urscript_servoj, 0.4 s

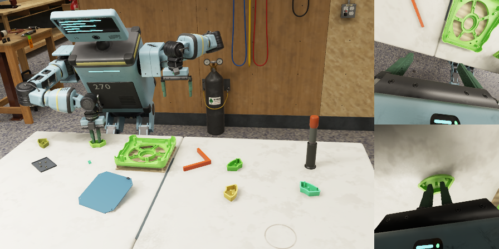R joints 112 16 -99 113 -101 82 -91, 385 -12 35, 0 0 -100, -14 99 0, 18. L joints 28 107 18 120 113 -95 34, 373 420 274, 0 0 -100, 0 -100 0, 110. Torso joints 367. Base. Camera 1950 738 868, -89 -16 -42, -15 99 -7
servoj([1.9609, 0.2868, -1.7351, 1.9652, -1.7702, 1.4390, -1.5831]) # right
rq_move(213) # right
servoj([0.4877, 1.8741, 0.3151, 2.0884, 1.9720, -1.6512, 0.5880]) # left
rq_move(0) # left
set_torso([0.367])
set_base([0.000, 0.000, 0.0000])

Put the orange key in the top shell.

servoj([1.9399, 0.2842, -1.7536, 1.9502, -1.7976, 1.4231, -1.5907]) # right
